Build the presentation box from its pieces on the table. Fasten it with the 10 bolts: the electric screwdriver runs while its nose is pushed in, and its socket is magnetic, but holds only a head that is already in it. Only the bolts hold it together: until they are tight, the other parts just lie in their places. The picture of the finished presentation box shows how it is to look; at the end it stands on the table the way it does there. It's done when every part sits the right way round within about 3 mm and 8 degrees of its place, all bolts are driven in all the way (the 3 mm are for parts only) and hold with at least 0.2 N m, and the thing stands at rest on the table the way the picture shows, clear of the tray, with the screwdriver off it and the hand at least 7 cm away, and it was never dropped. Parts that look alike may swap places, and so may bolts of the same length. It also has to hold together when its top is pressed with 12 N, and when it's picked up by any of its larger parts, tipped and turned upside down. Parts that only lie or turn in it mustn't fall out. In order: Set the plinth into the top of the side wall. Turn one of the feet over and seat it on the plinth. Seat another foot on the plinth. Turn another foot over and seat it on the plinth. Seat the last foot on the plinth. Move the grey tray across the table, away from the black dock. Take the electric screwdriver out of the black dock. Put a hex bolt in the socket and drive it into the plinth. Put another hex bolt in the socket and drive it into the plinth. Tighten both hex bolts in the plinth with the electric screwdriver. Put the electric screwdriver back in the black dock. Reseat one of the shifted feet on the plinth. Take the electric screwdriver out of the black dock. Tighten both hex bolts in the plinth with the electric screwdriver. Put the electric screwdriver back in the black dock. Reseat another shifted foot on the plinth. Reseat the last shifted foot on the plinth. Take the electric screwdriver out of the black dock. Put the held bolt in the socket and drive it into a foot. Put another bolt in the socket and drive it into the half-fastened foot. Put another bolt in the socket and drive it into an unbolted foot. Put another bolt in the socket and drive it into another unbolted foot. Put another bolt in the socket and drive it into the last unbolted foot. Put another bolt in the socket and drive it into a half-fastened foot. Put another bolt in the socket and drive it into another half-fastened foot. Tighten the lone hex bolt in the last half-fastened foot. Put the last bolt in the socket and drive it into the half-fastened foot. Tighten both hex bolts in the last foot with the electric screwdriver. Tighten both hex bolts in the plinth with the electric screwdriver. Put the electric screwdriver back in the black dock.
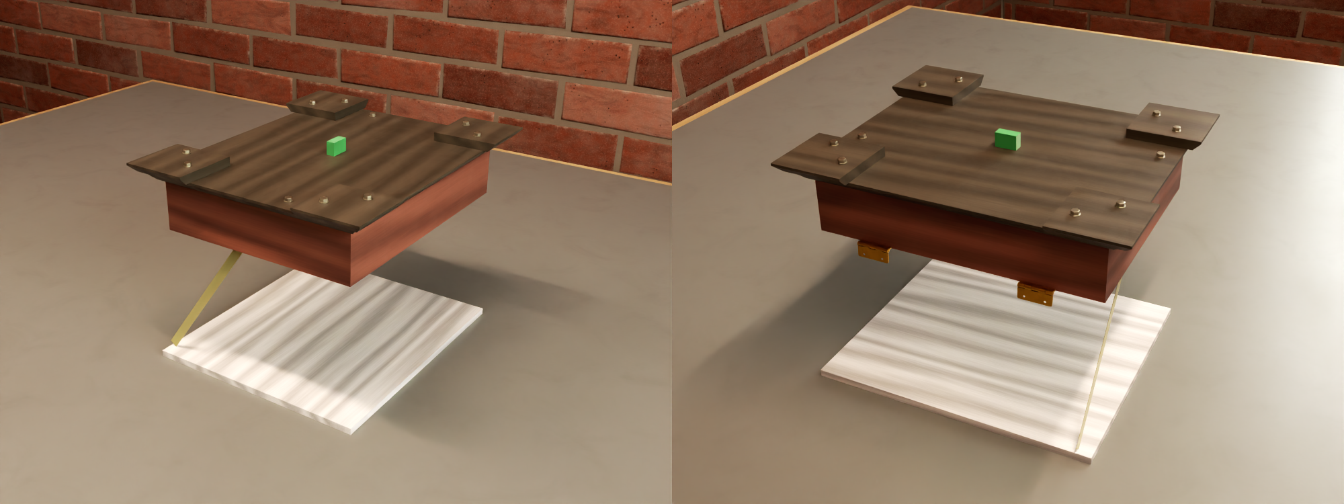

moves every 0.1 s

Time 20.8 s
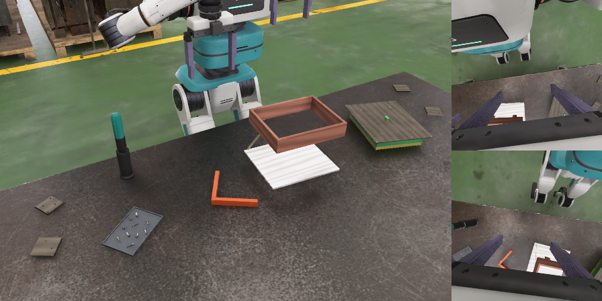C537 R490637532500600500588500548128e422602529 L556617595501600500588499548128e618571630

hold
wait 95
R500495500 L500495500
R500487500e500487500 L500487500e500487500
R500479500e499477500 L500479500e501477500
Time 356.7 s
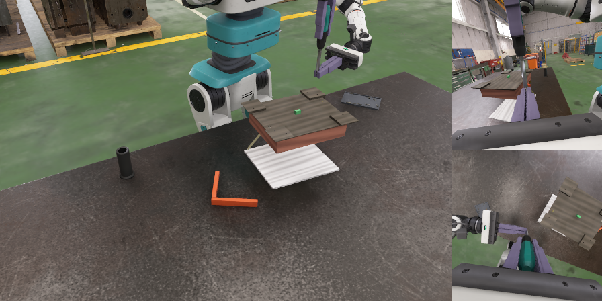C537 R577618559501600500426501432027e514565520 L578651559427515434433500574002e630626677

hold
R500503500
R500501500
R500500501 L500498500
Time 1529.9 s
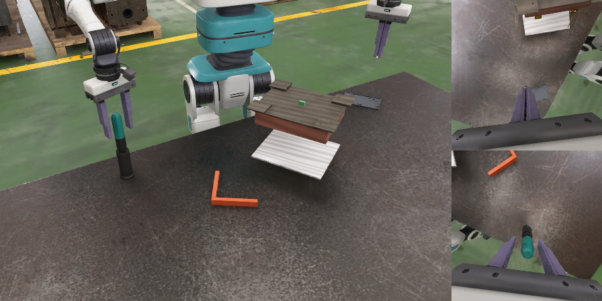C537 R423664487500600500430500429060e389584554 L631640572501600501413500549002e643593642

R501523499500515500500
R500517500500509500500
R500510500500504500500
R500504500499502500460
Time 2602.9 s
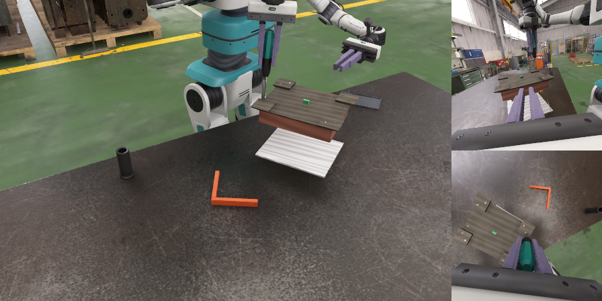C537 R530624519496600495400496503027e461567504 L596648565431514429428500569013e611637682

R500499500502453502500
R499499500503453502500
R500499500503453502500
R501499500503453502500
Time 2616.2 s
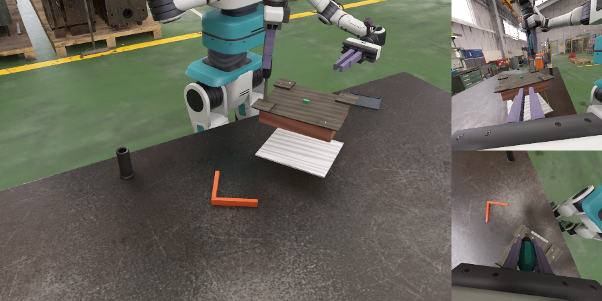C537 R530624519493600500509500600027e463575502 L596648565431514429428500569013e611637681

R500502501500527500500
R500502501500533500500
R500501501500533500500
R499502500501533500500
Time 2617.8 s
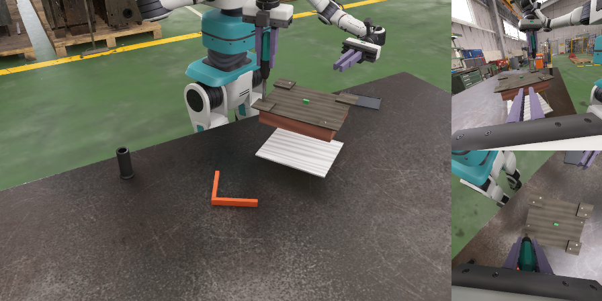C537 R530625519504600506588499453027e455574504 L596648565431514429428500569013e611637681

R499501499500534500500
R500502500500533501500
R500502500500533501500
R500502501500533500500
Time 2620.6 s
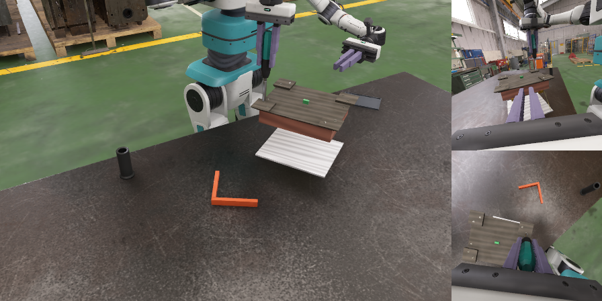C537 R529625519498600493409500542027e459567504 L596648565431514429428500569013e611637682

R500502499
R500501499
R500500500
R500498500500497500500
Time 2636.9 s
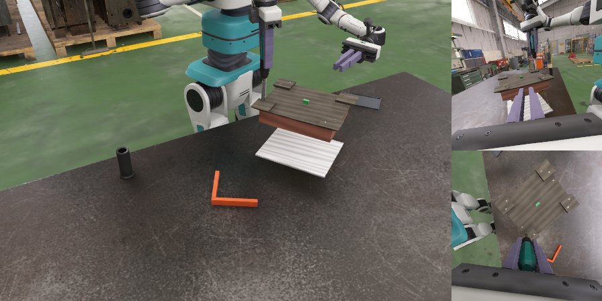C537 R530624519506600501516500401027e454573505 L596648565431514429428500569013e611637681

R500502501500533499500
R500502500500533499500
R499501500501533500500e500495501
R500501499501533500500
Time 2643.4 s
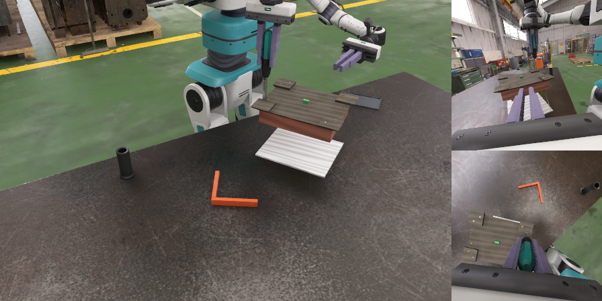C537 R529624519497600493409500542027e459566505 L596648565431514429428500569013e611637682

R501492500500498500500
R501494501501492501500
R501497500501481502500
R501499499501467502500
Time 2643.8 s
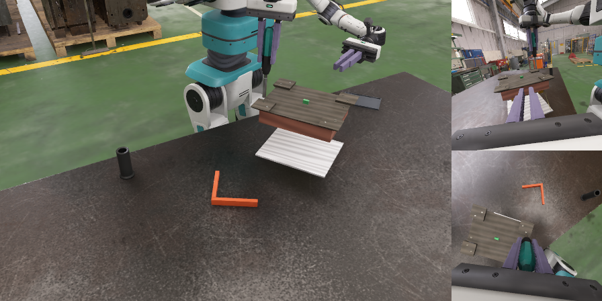C537 R530622519497600494404498528027e460566505 L596648565431514429428500569013e611637682

R501500500502457502500
R501499500502452503500e501501499
R501499499502451503500
R501499499503451503500
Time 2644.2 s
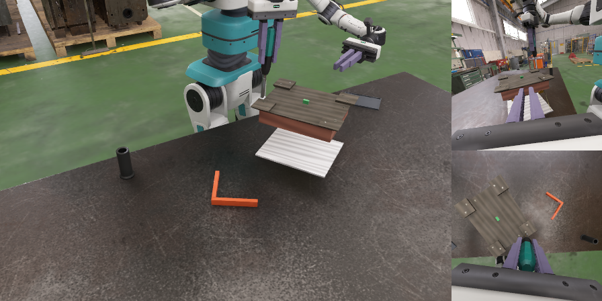C537 R530622519496600495409494459027e461567504 L596647565431514429428500569013e611637681

R501499500503451503500
R501499500503450502500e502502499
R501499500503450502500
R501499499503451502500
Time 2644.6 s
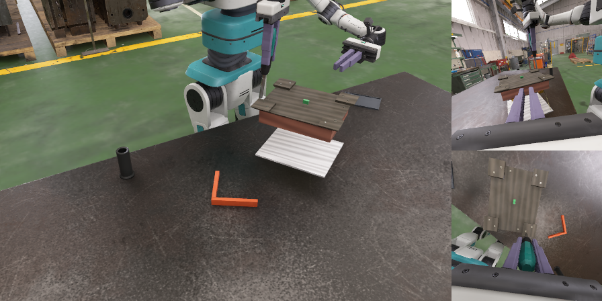C537 R531622519496600496463495407027e462569504 L596648565431514429428500569013e611637681

R501499499503451502500
R501499500503450502500e502502499
R501500501503450502500
R502499500503450502500
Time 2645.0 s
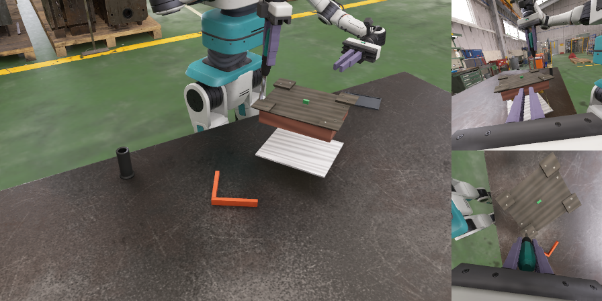C537 R531622518495600497537499407027e463571503 L596648565431514429428500569013e611637681

R502499499503450501500
R502500500503451501500e501502500
R501500500503451502500
R501499500503450502500
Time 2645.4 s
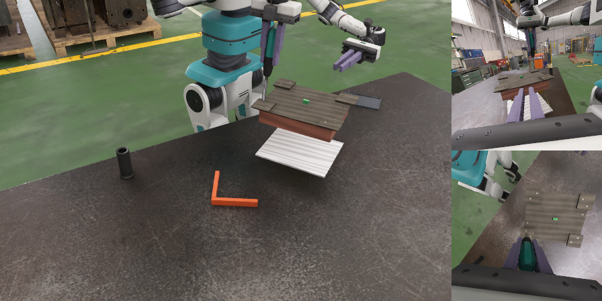C537 R532622518494600498591504458027e465572503 L596648565431514429428500569013e611637682

R501499500504450501500
R500499500504451501500e501501499
R500499500503451501500e499493501
R501499501503450501500
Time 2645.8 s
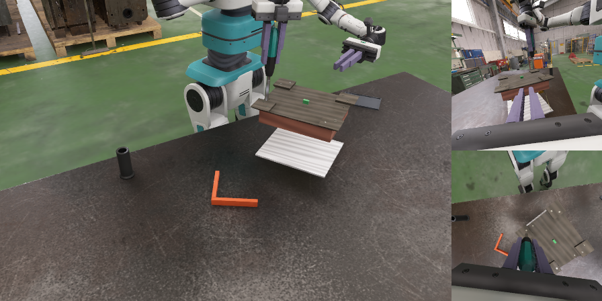C537 R532622518494600499594506533027e465572503 L596648565431514429428500569013e611637681

R501498500504450500500e501500500
R501499499504450500500
R501500500504452500500
R501500500503457501500
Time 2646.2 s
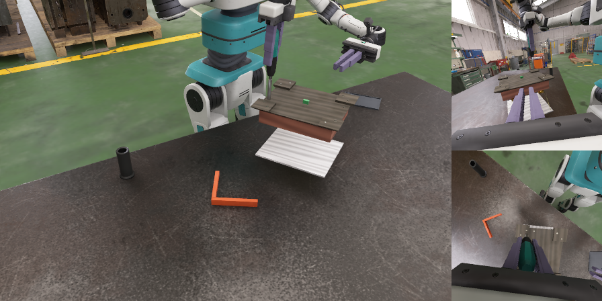C537 R533622519494600501546502589027e466574502 L596648565431514429428500569013e611637681

R501499500502466500500
R500500500501480500500e500499500
R500501500500492500500
R501501501500498500500
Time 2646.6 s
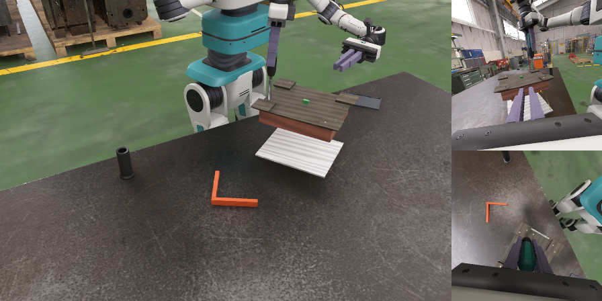C537 R533623518493600500514501599027e467574502 L596648565431514429428500569013e611637681

R501501501
R500501500
R499501500
R499500501
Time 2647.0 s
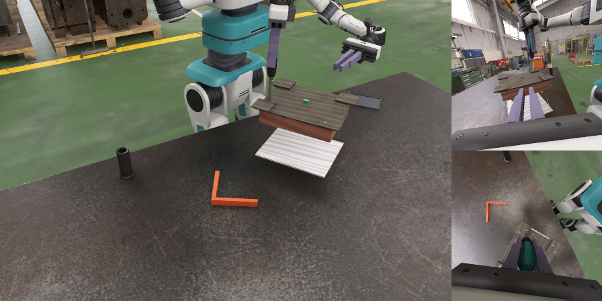C537 R533623519493600501513500599027e466574502 L596648565431514429428500569013e611637681

hold
hold
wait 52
R499499500
R498499500
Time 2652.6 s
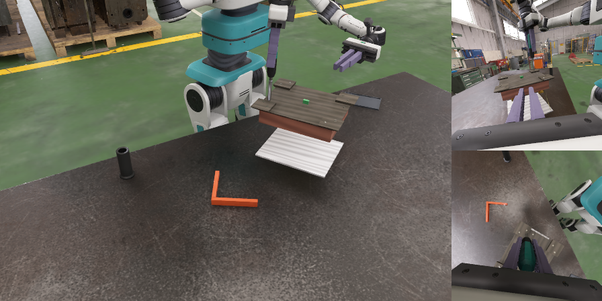C537 R533623519493600501513500599027e466574502 L596648565431514429428500569013e611637681

R497499500
R496500500
R495500501
R495499501501500501500
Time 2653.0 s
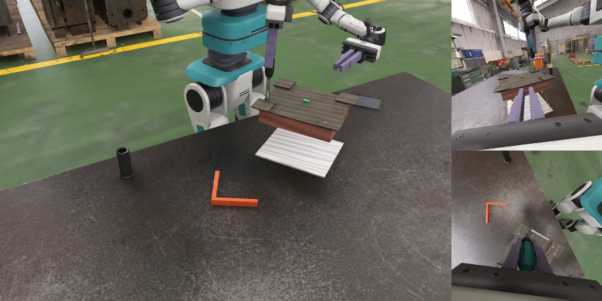C537 R531624519493600501513500599027e465575502 L596648565431514429428500569013e611637681

R495499500
R496500500
R497500500
R498499500
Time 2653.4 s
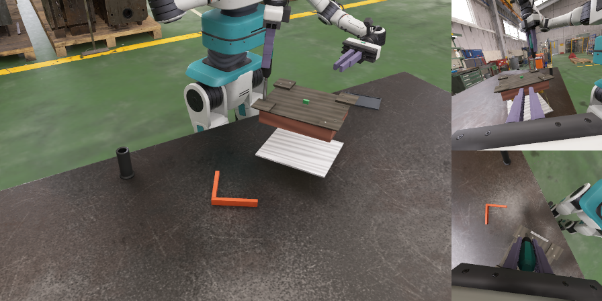C537 R529624519492600501513500599027e463575502 L596648565431514429428500569013e611637681

hold
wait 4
R500500500
R499500500
hold
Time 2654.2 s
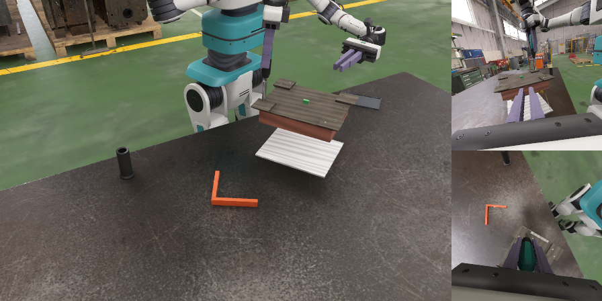C537 R529624519492600501513500599027e463575502 L596648565431514429428500569013e611637681

hold
hold
R501500500
hold
R500499500
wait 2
R500500500
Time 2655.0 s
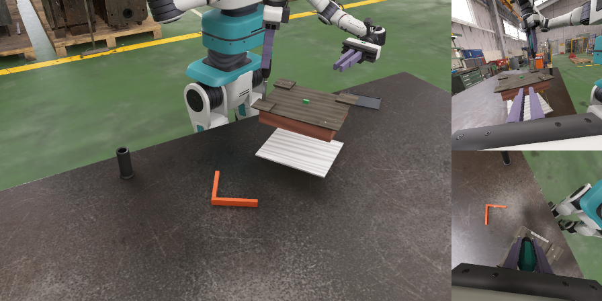C537 R529624519492600501513500599027e463575502 L596648565431514429428500569013e611637681

R500501500500502500500
R499501500500514500500
R500501500500526500500
R500501501500532500500
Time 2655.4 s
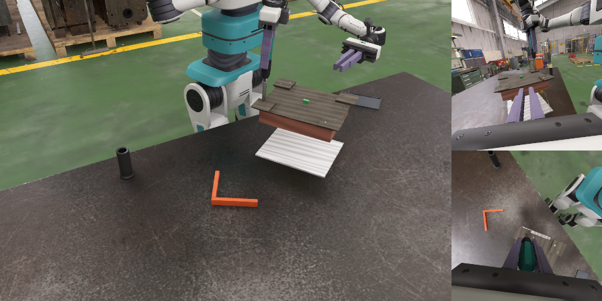C537 R529624519493600503533500594027e462575502 L596648565431514429428500569013e611637681

R500501502500533500500e495497501
R500501501500532500500
R500501500500532500500
R500501500500533500500
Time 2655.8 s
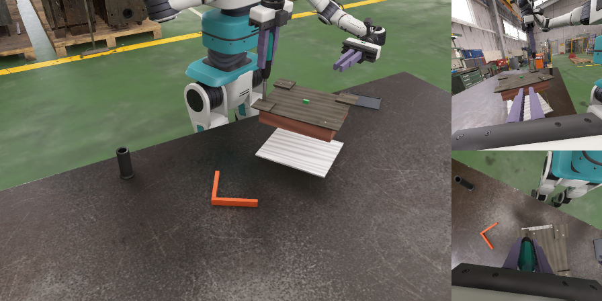C537 R529625519496600506575499566027e460575503 L596648565431514429428500569013e611637681

R500500500500533501500
R501500500500533501500
R501499500500533501500e495496501
R501499500500533500500
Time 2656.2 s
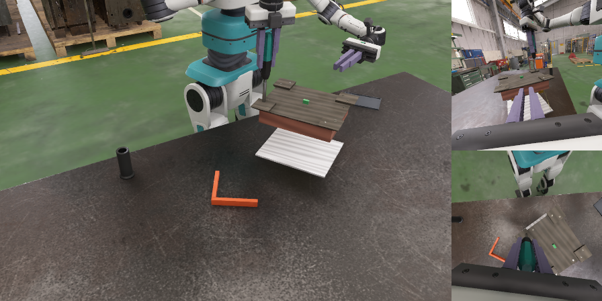C537 R530625519499600508598500521027e458575503 L596648565431514429428500569013e611637681

R501499501500533500500
R501499501500532500500
R500499501500532500500
R500499500500533500500
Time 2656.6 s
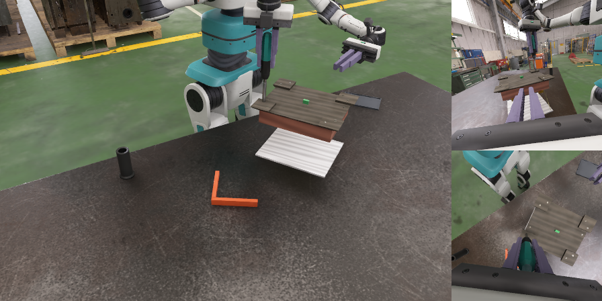C537 R530625519503600507596500472027e455574504 L596648565431514429428500569013e611637681

R500499500501533500500
R500499499501533500500e495496502
R500499499500533501500
R500499499500533501500
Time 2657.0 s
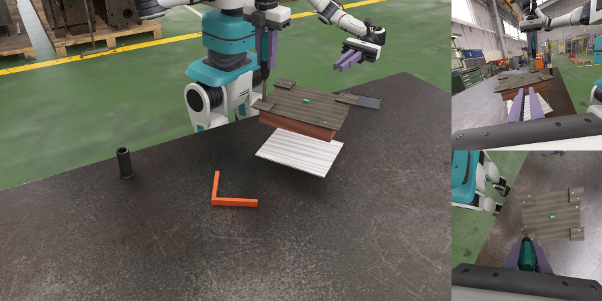C537 R530625519506600506570500428027e453573505 L596648565431514429428500569013e611637681

R501499499500532501500
R501499499500532500500
R501499499499533500500
R500500500499533500500
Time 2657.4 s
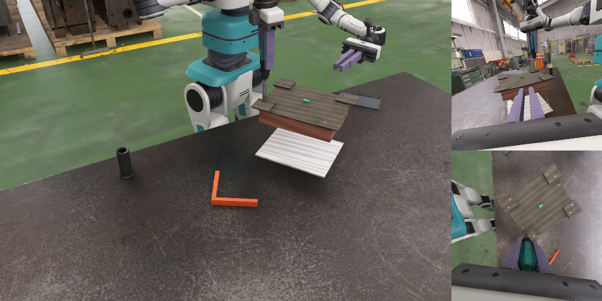C537 R530625518508600502527500404027e453573505 L596648565431514429428500569013e611637681

R500500500499533500500e499495501
R500500500500533500500
R499499499500533500500
R499499499500533500500
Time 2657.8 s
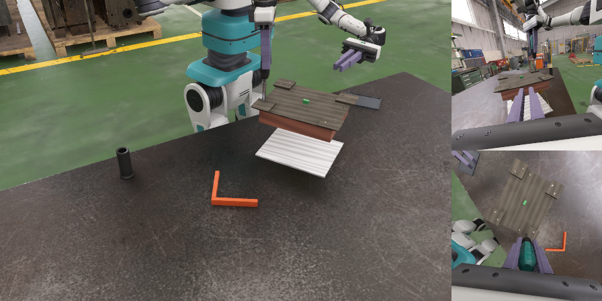C537 R530625518508600498477500403027e453572505 L596648565431514429428500569013e611637681

R499499499500533500500
R500499499500532501500
R500499499500532501500e505493500
R500499500499533501500
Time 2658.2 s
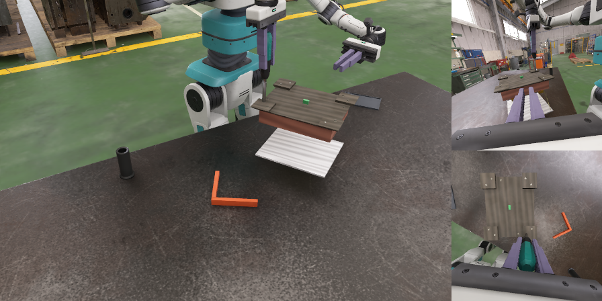C537 R530625518506600495433500426027e454570505 L596648565431514429428500569013e611637681

R500499500499533500500
R500499500500533500500
R500499500500533500500
R499499501500533500500
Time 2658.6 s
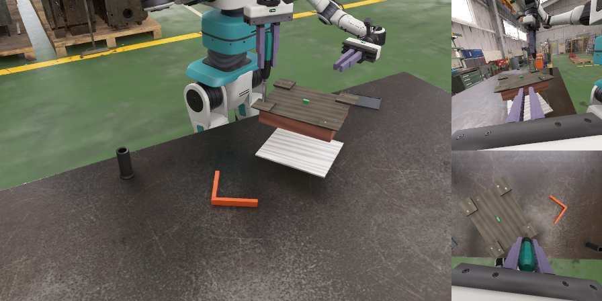C537 R530625518502600492405499468027e457569505 L596648565431514429428500569013e611637681

R499499500500533499500e503494500
R499498500500533500500
R499499499500533500500
R499499499500532500500
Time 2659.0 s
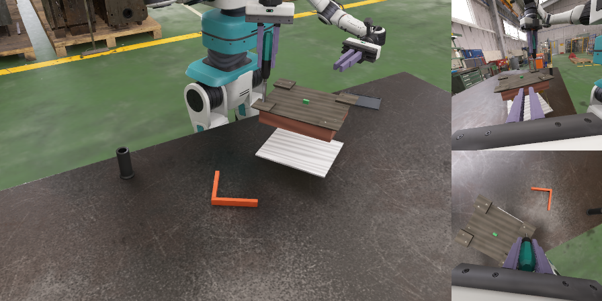C537 R529625518498600492402500518027e458567505 L596648565431514429428500569013e611637681

R499499500500530500500
R500500500499519500500
hold
hold
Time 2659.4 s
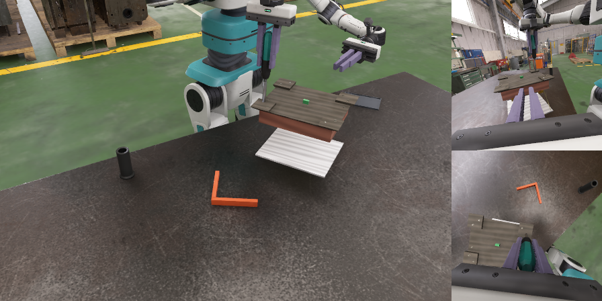C537 R529625518496600493411500546027e460566505 L596648565431514429428500569013e611637681

hold
hold
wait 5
R500500500500498500500
R501500499500481500500
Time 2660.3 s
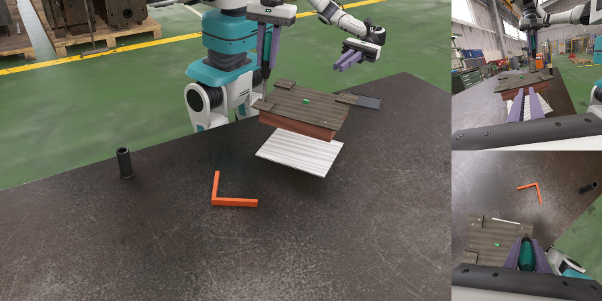C537 R529625518496600493409500541027e460566504 L596648565431514429428500569013e611637681

R501500500500461500500e495501501
R501499500499452500500
R501499501499450499500
R501499500500450500500
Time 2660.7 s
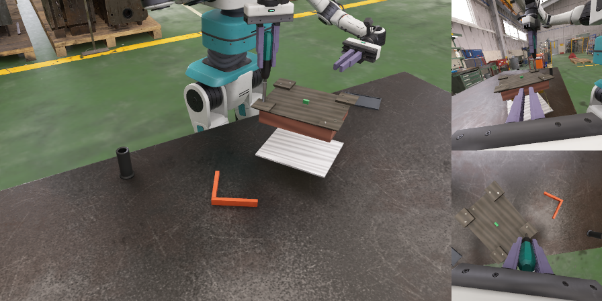C537 R530625518502600492405500470027e457568505 L596648565431514429428500569013e611637682

R501499500500450500500
R501499501500450500500e491504501
R500499502500450500500
R500499502500450500500
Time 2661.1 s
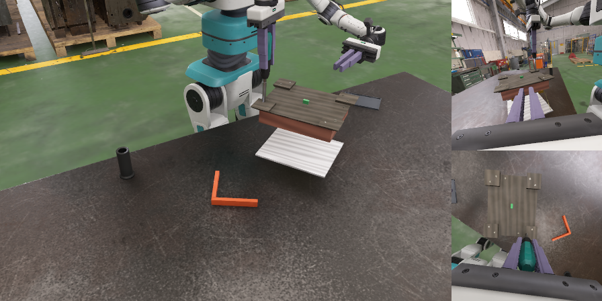C537 R530625518507600496452499412027e454571505 L596648565431514429428500569013e611637682

R500500501500449500500
R500500501500449500500e497502500
R500500501500450500500
R500499501500450500500
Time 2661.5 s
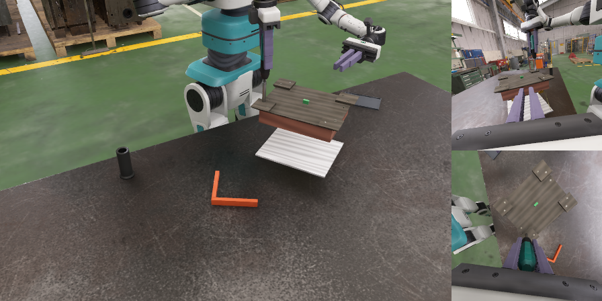C537 R530625519508600502527499404027e452572505 L596648565431514429428500569013e611636681

R500499501500450500500
R500499501500449500500
R499499501500449500500e505500499
R499499501500450500500
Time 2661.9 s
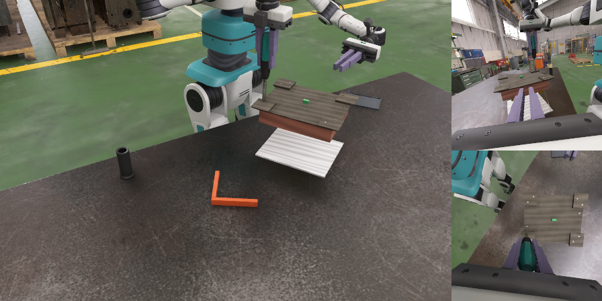C537 R530625519504600507587500450027e454574504 L596648565431514429428500569013e611637681

R499499500500450500500
R499499500500449500500
R499499500500449500500e508499498
R499499500500450500500
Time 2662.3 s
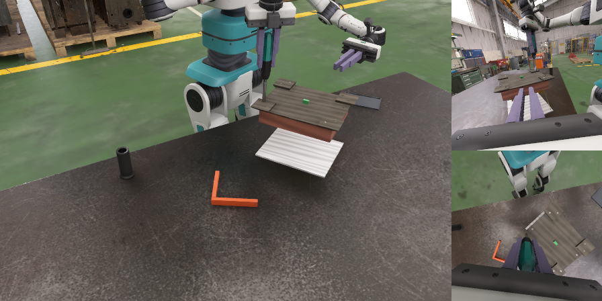C537 R530625519498600508597500525027e458574503 L596647565431514429428500569013e611637681

R499499499500450500500
R499499499500450500500
R499499499500450500500e507500499
R499499498500449500500
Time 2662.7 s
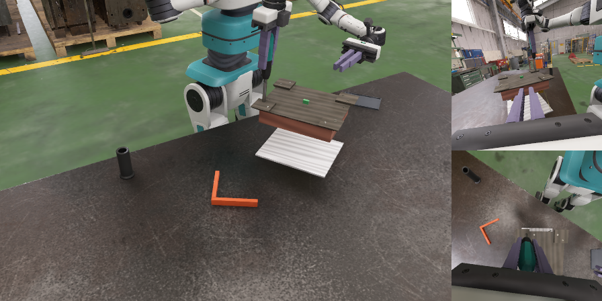C537 R529625519493600505552500586027e461575503 L596648565431514429428500569013e611637681

R499499498499452500500
R500499499499469500500
hold
R500499499499498500500
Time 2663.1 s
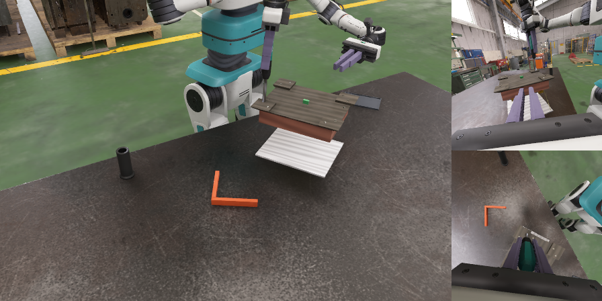C537 R529625519492600502517500599027e463576502 L596648565431514429428500569013e611637682

hold
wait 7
R500498499
R500496499
R500494500
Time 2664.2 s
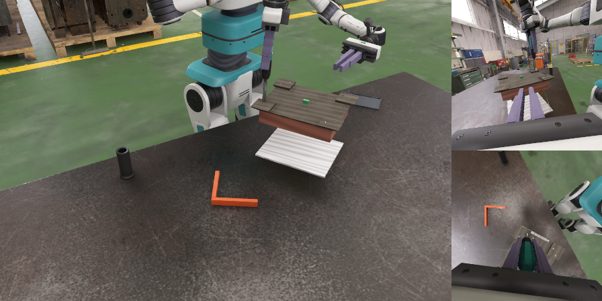C537 R529625519492600502517499599027e463576502 L596648565431514429428500569013e611637682

R500491500499500500500
R502493504500499500500
R507495509
R513497514500497500500e515493499
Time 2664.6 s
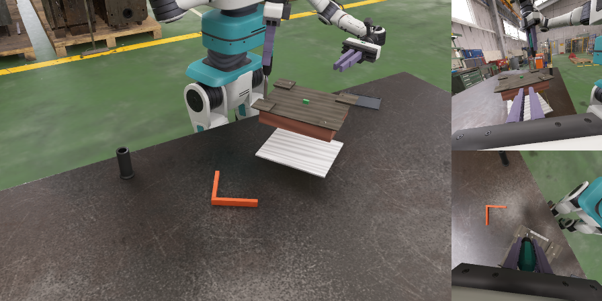C537 R530622520492600501516500599027e465575502 L596648565431514429428500569013e611637681

R517498517500496500500
R514500514501497500500
R507502507501498500500
R502503502
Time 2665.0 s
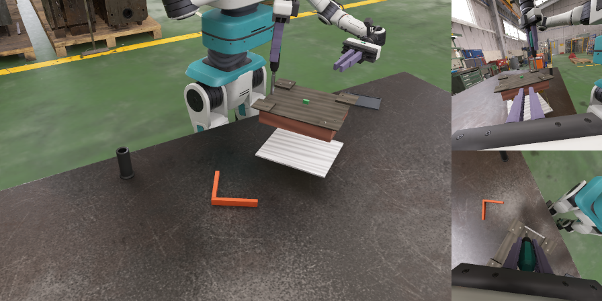C537 R536622526492600501511500599027e472573502 L596648565431514429428500569013e611637681

R500504501
R500504501
R500505500
R500504500
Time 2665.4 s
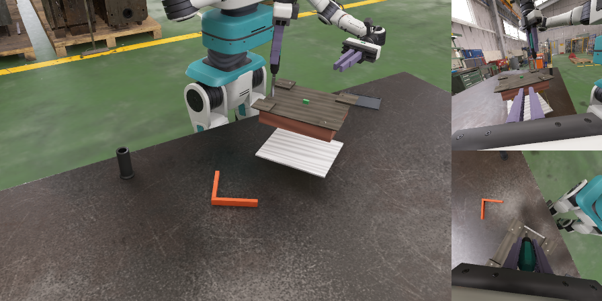C537 R536624526492600501511500599027e472574502 L596648565431514429428500569013e611637681

R500502500
R500501499
hold
R500499500
